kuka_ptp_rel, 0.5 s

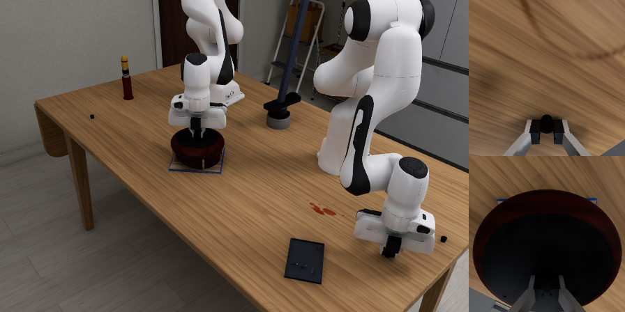R joints 28 19 16 133 -11 29 8, 430 4 104, 1 0 -100, -70 71 -1, 7. L joints -45 26 -7 142 12 13 -33, 329 735 19, 0 1 -100, -50 87 0, 15. Camera 1236 1090 859, -57 -63 -53, -75 66 3

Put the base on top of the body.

R: PTP_REL {A1 -0.13, A2 -0.03, A3 0.09, A4 0.05, A5 0.23, A6 -0.08, A7 -0.11}
R: GRIP(26.3)
L: GRIP(10.4)
